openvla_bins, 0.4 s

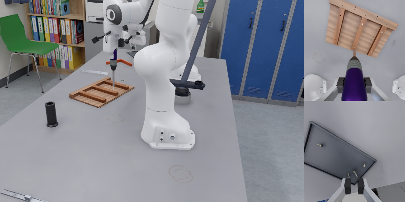R -143 -422 2184, -5 90 44, -85 -27 45, 12. L -190 -231 1379, -4 90 43, 19 -42 89, 35. Camera 632, 5 -90 -44

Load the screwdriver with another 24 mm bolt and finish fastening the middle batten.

129 133 130 128 128 128 38 126 128 129 128 128 128 1
